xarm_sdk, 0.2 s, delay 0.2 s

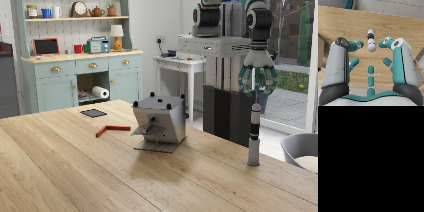R 308 565 282, 1 0 -100, 74 67 0, 69, tips 0 -43 147, 41 -13 147, 25 35 147, -25 35 146, -40 -13 146. Base. Camera 1339 1481 571, -54 -81 -24, -83 56 -2
arm.set_servo_cartesian([307.7, 565.1, 281.6, 179.8, 0.3, 131.9])
arm.set_gripper_position(373)
arm.move_thumb(0.0, -42.5, 146.9)
arm.move_index(41.1, -13.0, 146.8)
arm.move_middle(25.1, 34.5, 146.5)
arm.move_ring(-25.4, 34.6, 146.4)
arm.move_little(-40.4, -12.9, 146.2)
base.move(0.0, 0.0, 0.0)

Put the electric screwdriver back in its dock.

arm.set_servo_cartesian([308.5, 564.8, 285.0, 179.9, 0.4, 131.9])
arm.move_thumb(0.0, -42.6, 146.8)
arm.move_index(40.6, -12.9, 146.7)
arm.move_middle(25.3, 34.1, 146.5)
arm.move_ring(-25.2, 34.2, 146.3)
arm.move_little(-40.4, -12.9, 146.1)
base.move(-0.2, 0.0, 0.0)
